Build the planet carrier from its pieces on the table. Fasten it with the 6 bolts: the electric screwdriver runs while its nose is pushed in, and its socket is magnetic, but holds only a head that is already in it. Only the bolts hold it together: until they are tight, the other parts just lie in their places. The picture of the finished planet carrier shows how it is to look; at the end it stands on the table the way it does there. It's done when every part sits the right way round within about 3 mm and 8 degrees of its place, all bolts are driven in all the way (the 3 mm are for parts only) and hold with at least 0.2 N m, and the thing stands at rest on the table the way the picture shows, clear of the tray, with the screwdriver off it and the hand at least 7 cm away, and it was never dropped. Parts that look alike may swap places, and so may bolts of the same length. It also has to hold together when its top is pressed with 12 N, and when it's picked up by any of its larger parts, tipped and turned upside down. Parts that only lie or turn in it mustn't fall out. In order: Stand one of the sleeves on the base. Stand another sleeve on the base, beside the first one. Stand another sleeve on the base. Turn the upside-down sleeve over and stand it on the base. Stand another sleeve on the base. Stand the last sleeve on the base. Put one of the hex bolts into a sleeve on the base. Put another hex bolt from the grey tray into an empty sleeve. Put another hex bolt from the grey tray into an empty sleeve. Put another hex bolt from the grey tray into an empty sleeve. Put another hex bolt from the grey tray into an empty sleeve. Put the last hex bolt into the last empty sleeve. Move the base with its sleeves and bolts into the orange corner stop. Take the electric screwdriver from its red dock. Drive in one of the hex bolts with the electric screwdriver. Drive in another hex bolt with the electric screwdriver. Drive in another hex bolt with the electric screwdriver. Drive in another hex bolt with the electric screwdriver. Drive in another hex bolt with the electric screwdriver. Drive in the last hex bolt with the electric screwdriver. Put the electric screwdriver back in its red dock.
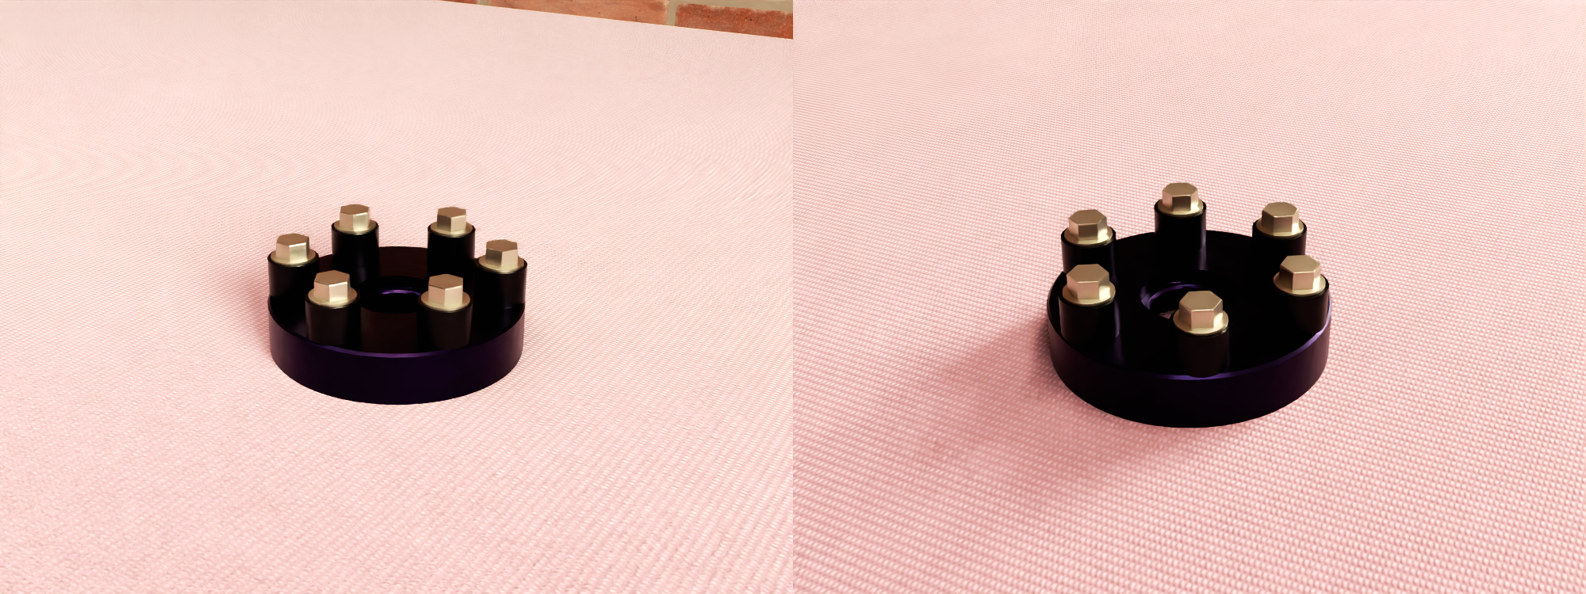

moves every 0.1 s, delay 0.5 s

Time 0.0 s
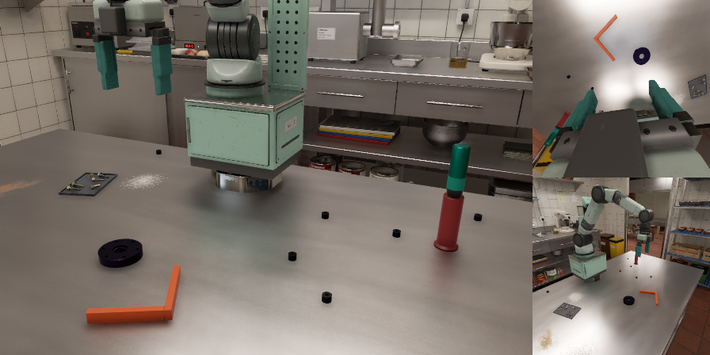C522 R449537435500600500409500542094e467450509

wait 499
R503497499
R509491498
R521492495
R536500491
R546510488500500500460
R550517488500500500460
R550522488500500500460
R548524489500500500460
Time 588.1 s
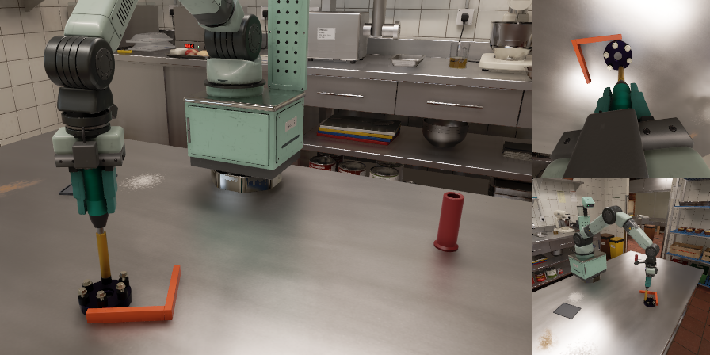C522 R433583421498600503401498485033e451478486

R519498494
R518499494
R518498494
R519498492
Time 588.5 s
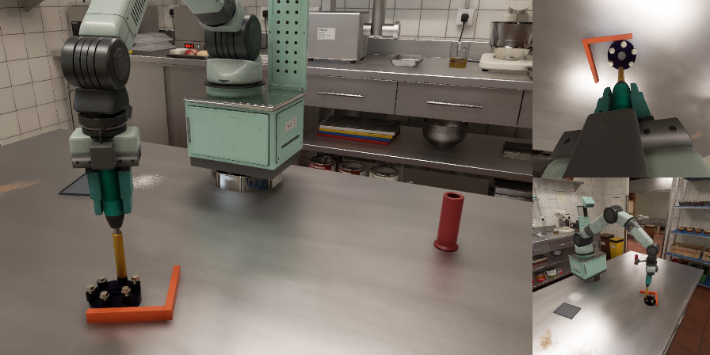C522 R439583421498600504401499485033e454477485

R516498492
R517498492
R516498491
R516498491
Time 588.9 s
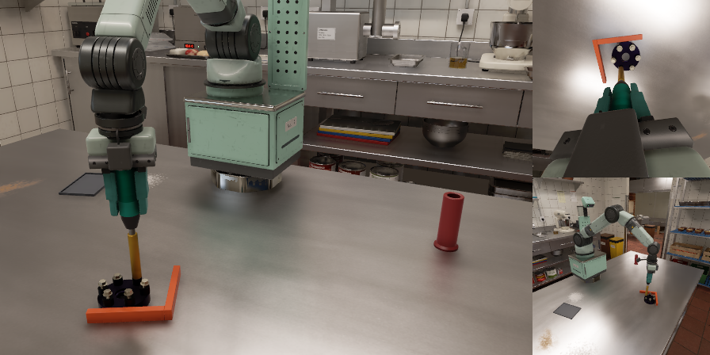C522 R446582420498600503401499485033e457477484

R516498491
hold
R503499498498500498500
R500498500
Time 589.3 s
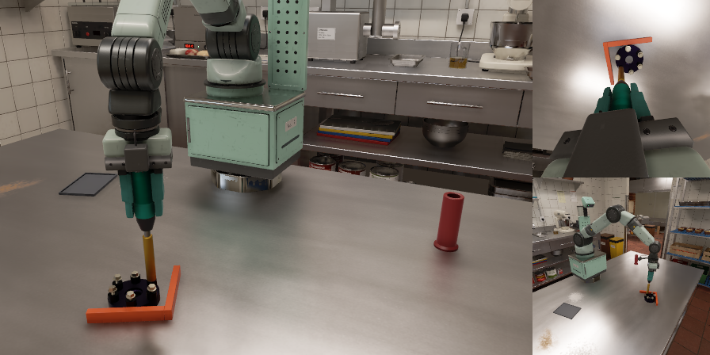C522 R452583418499600503401499485033e461477483

R499498501
hold
hold
hold
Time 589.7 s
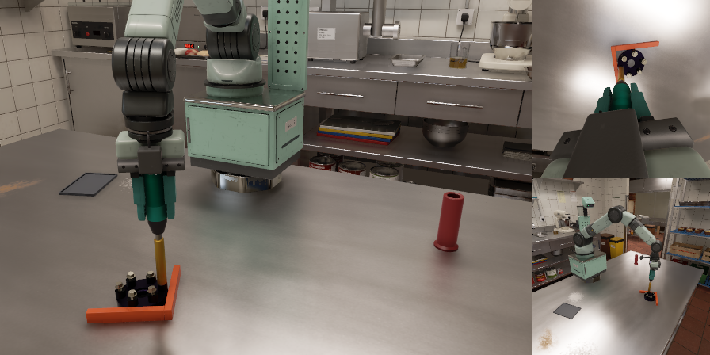C522 R457583416498600503401499485033e463478482

hold
hold
hold
hold
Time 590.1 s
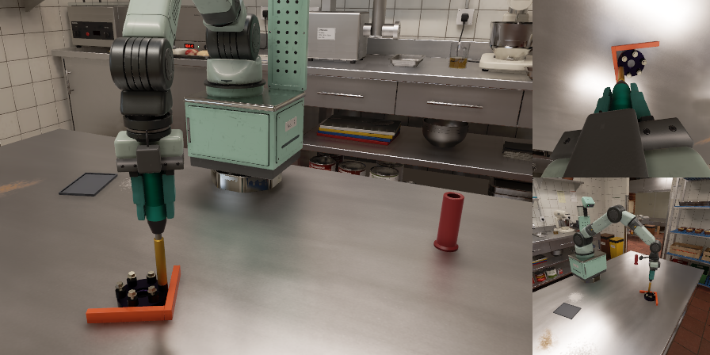C522 R457583417500600501401500485033e462477483

hold
hold
hold
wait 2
R500497500
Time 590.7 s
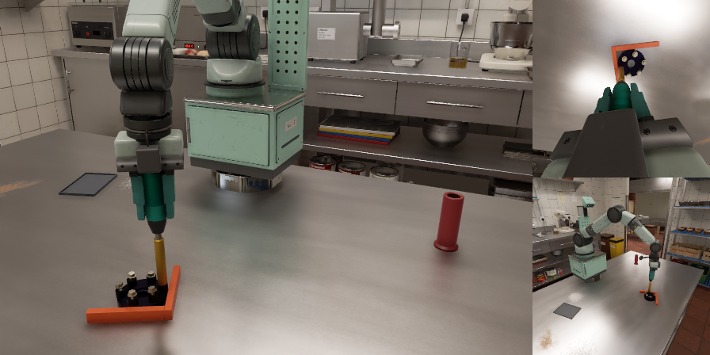C522 R457583417499600501401500485033e462477483

R500494500
R500490500
R499488501
R495488502
R489490503
R484492504
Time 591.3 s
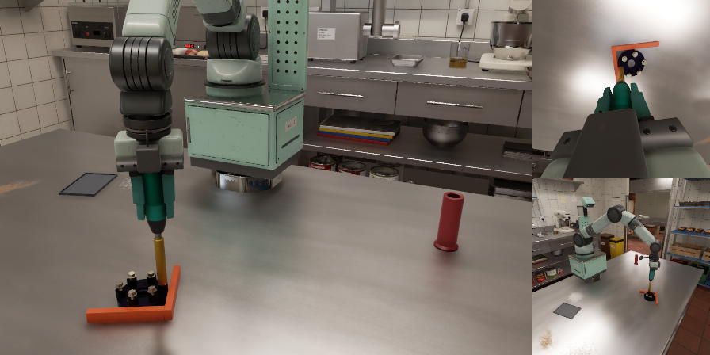C522 R457582417500600501401500485033e462477483

R478496505
R475499506
R477501505
R483502504
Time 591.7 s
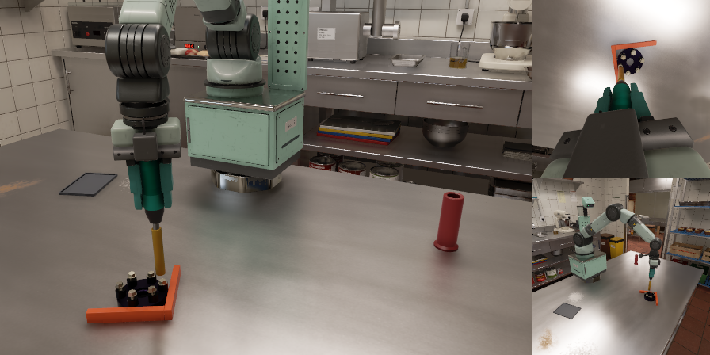C522 R455578417500600501401500485033e462475484

R490502502
R494501502
hold
R499499500
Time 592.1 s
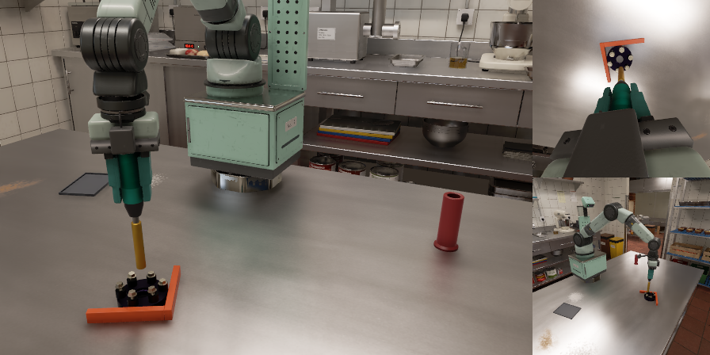C522 R446576419500600501401500485033e457474486

hold
hold
hold
hold
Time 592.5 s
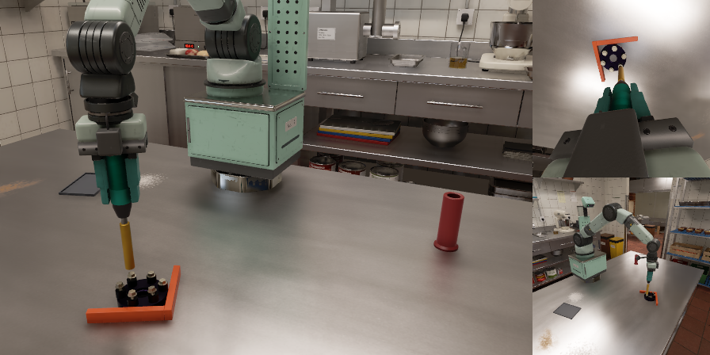C522 R442577420500600501401500485033e455474487

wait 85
R500500500
R501501500
R501502499
R502502499
R501502499
R502502499
R501502499
R501502500
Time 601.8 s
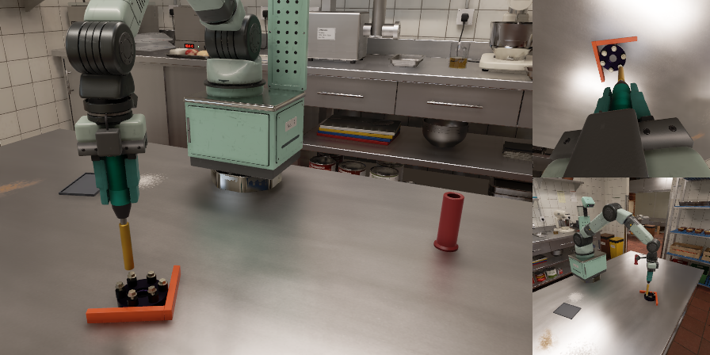C522 R442578420500600501401500485033e455474487

hold
R500501501
R499501501
R499501501
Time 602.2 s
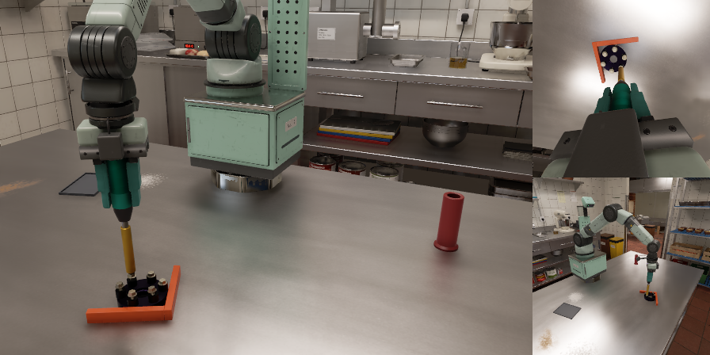C522 R443579420500600501401500485033e455475486

R498501501
R498500501
R499500501
R500501500
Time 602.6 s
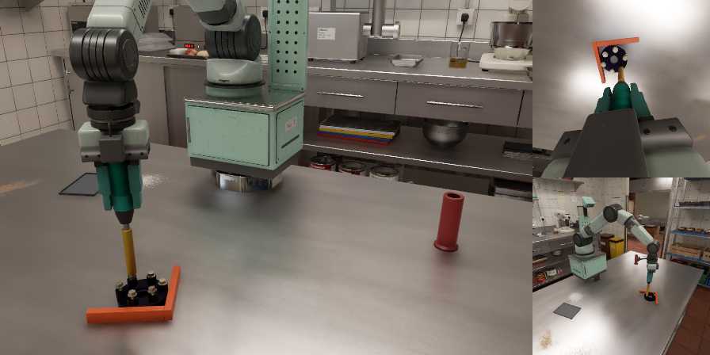C522 R443580420500600501401500485033e455476486

R500502500
R500502500
R500503501
hold
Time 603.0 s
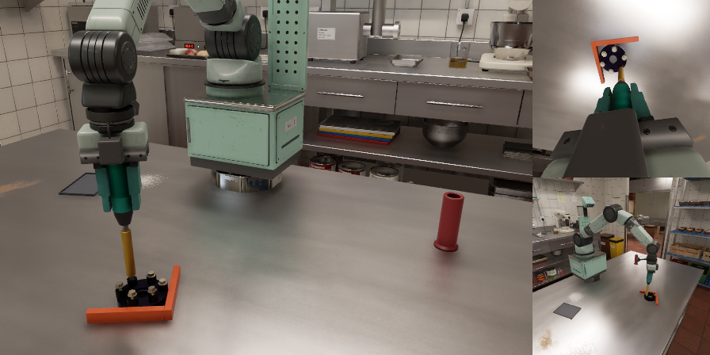C522 R442581420500600501401500485033e454476486

hold
hold
hold
hold
hold
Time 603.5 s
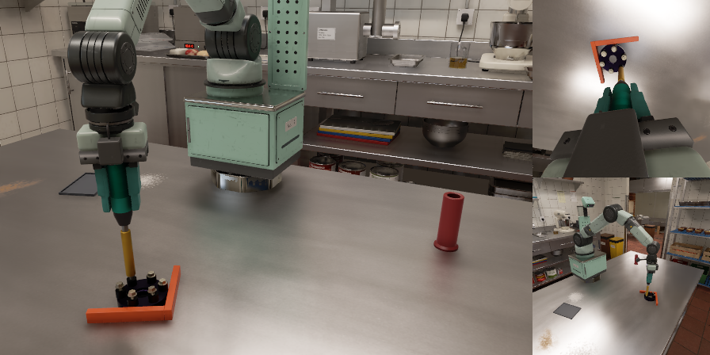C522 R442581420500600501401500485033e454476486

hold
hold
hold
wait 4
R500503500
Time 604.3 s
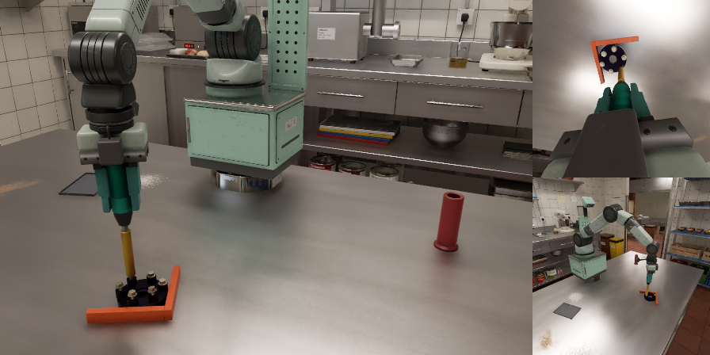C522 R442581420500600501401500485033e454476486

hold
R500504500
hold
R500504500
R500504500
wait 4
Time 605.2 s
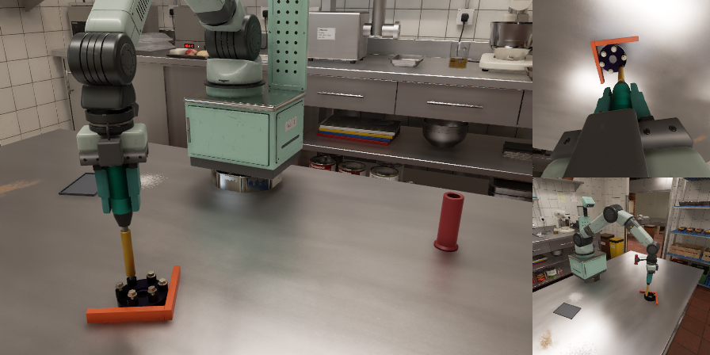C522 R442581420500600501401500485033e454476486

hold
hold
hold
hold
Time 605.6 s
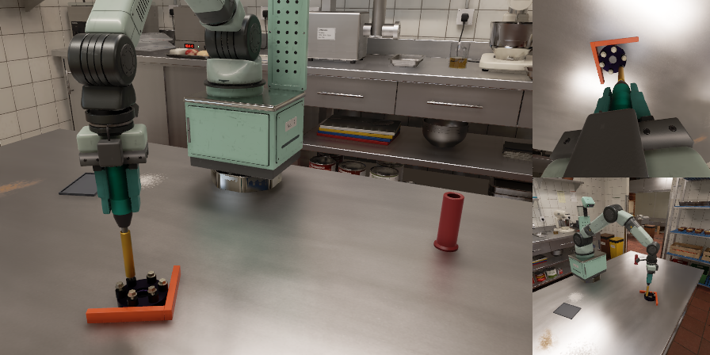C522 R442581420500600501401500485033e454476486

hold
hold
hold
hold
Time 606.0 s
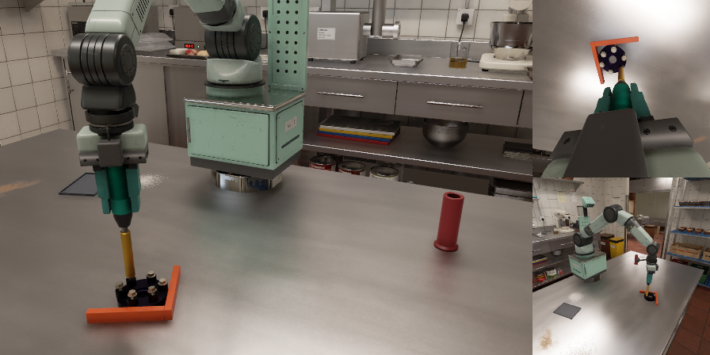C522 R442581420500600501401500485033e454476486

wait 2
R500504500
hold
R500504501
R500504501
hold
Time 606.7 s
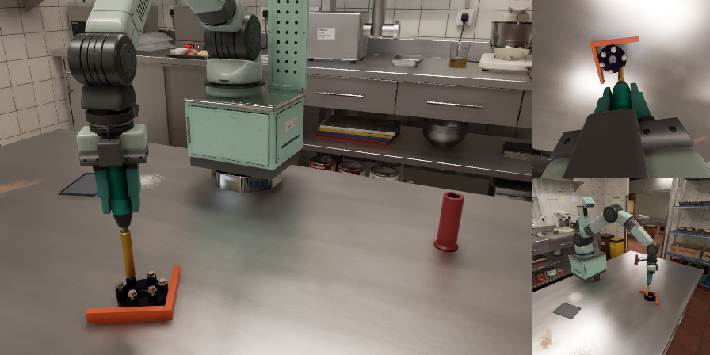C522 R442581420500600501401500485033e454476486

R500505500
hold
hold
hold
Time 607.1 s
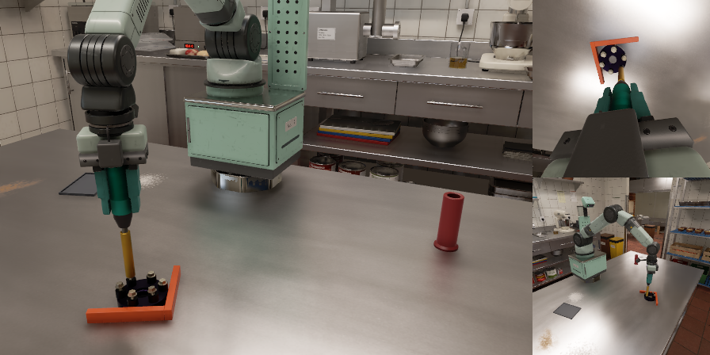C522 R442582420500600501401500485033e454476485

hold
hold
hold
hold
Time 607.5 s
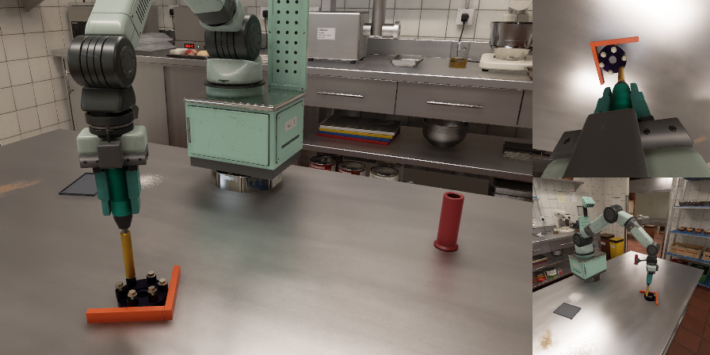C522 R442582420500600501401500485033e454477485

hold
hold
hold
hold
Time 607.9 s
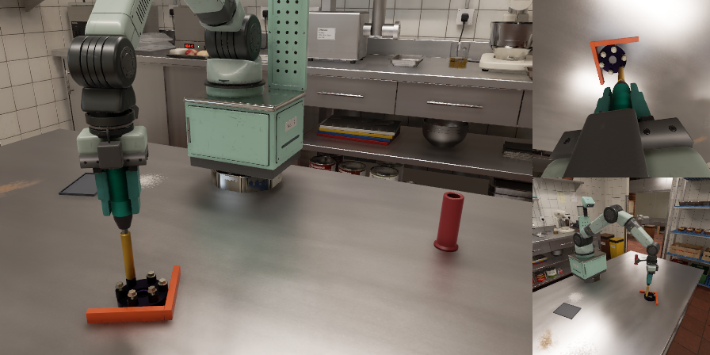C522 R442582420500600501401500485033e454477485

hold
hold
R500505501
R500506501
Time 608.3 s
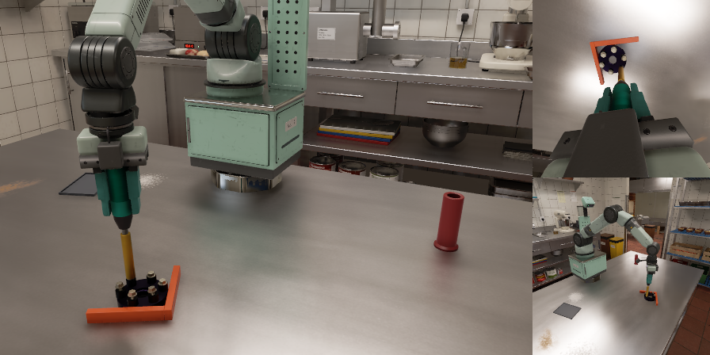C522 R442582420500600501401500485033e454477485

R500506501
R500507501
R500508502
R501509502
R501511503
R501512503
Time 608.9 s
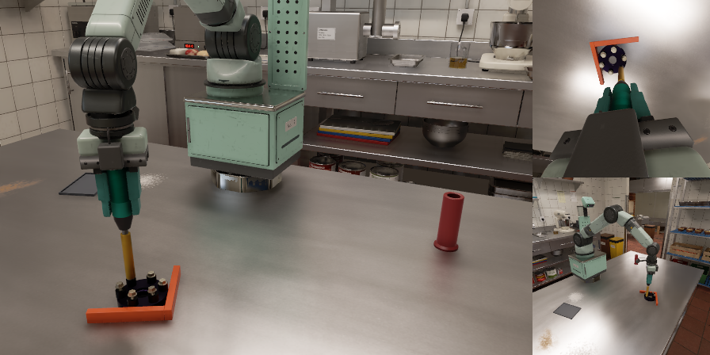C522 R442583420500600501401500485033e454477485

hold
R501512503
hold
R501512502
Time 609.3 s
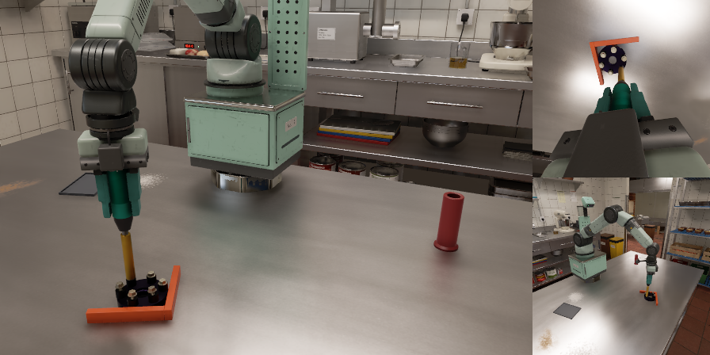C522 R442583420500600501401500485033e454477485

hold
hold
hold
hold
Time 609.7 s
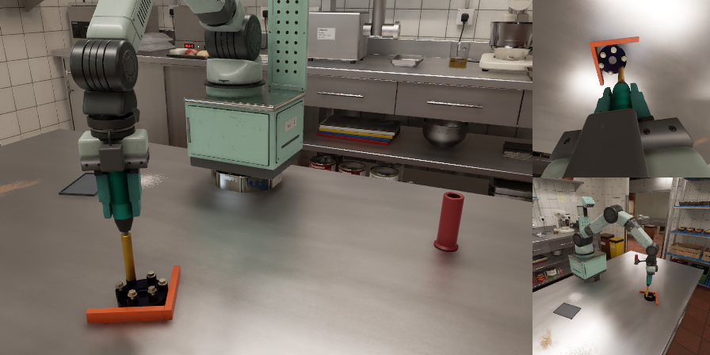C522 R442584420500600500401500485033e454477485

hold
hold
hold
hold
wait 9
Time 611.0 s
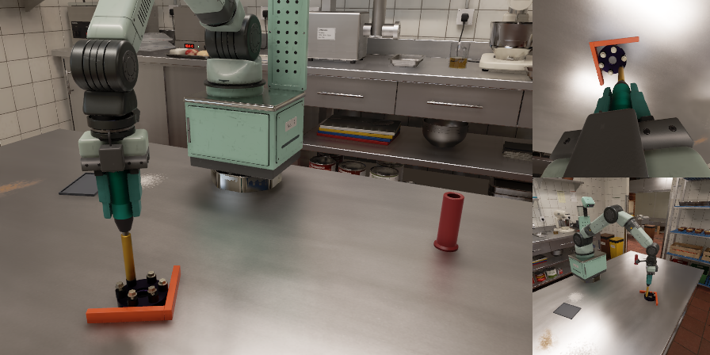C522 R442584420500600501401500485033e454477485

hold
hold
hold
hold
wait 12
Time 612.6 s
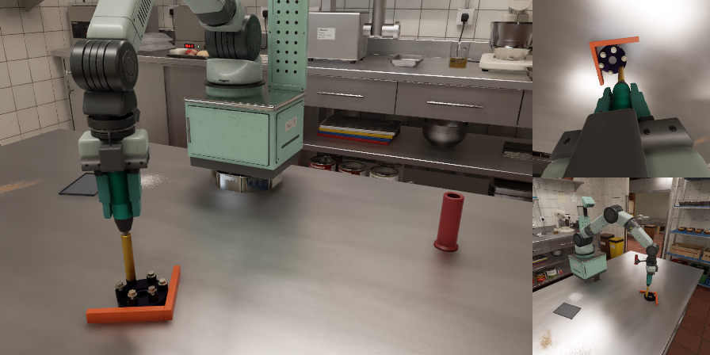C522 R442584420500600501401500485033e454477485

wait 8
R501510502
R500507501
R500503500
R499498499
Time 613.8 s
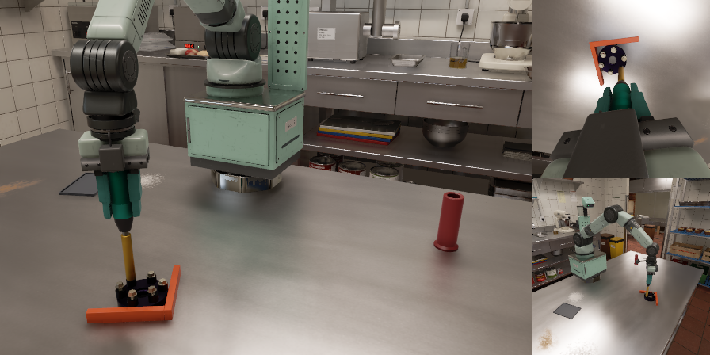C522 R442584420500600501401500485033e454477485

R500494499
R500493499
R500489499
R499487497
R499489494
R499492489
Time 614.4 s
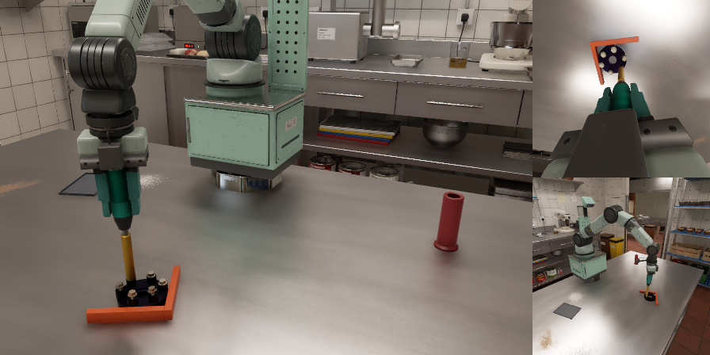C522 R442583420500600501401501485033e454477485

R499495486
R498498485
R498499487
R499500492
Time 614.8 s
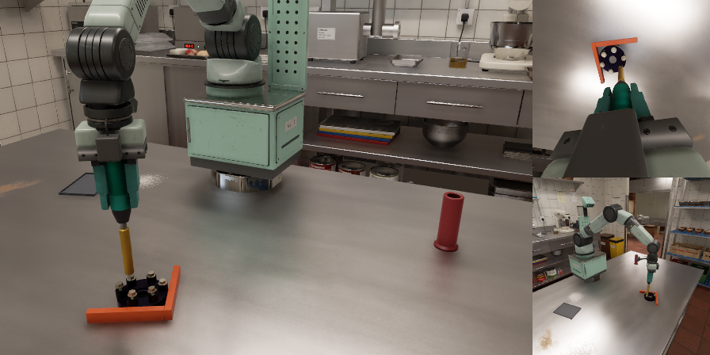C522 R442579419500600501401500485033e455476486

R499500496
R499500498
hold
hold
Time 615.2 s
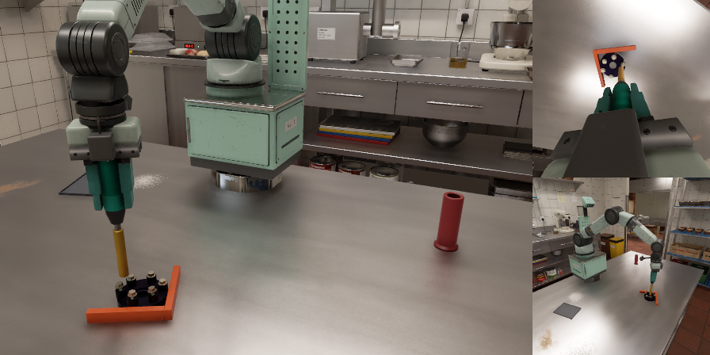C522 R441577413500600501401500485033e455479484

hold
hold
hold
hold
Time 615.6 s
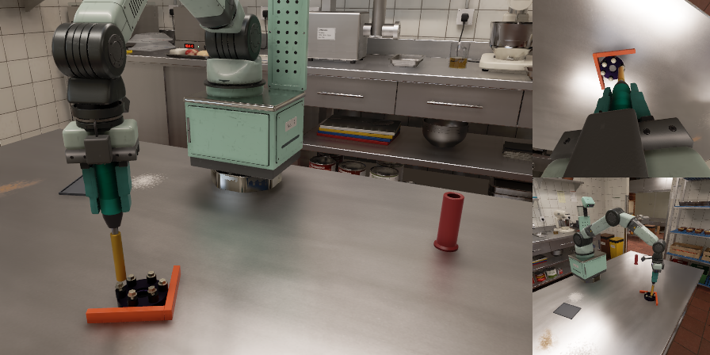C522 R441578412500600501401500485033e455481482

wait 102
R499501500
R498502501
R497502501
R497502501
R498502501
R498502501
R499501501
R500501501
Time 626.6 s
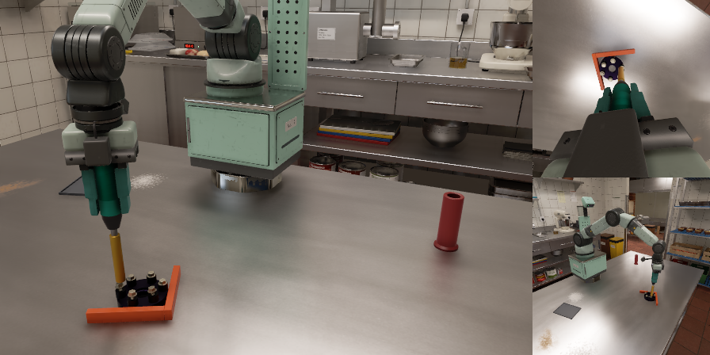C522 R441578412500600501401500485033e454481482

hold
R501501500
R501502500
R501502500
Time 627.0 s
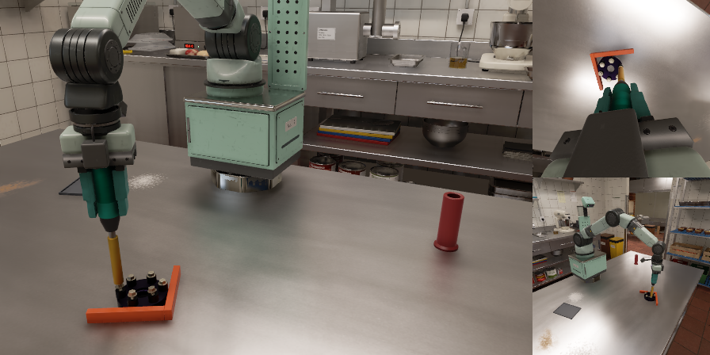C522 R440579412500600501401500485033e454482482

R501502500
R501503500
R501504500
R500505501
